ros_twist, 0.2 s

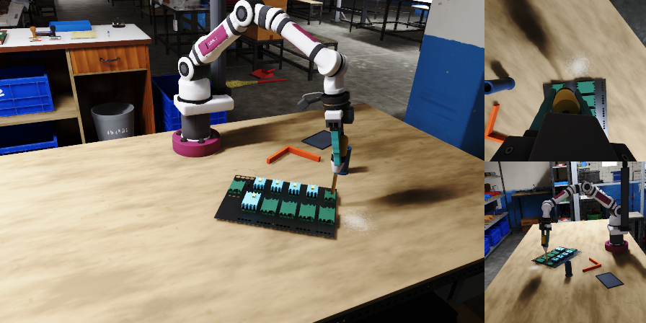R 493 236 152, 15 13 -98, 68 -74 0, 37. Camera 1222 -380 621, -80 37 -47, 41 91 2

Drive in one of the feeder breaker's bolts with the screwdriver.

twist: {linear: {x: 0.000, y: 0.000, z: -0.003}, angular: {x: 0.00, y: 0.00, z: 0.00}}
gripper: {position: 0.001}
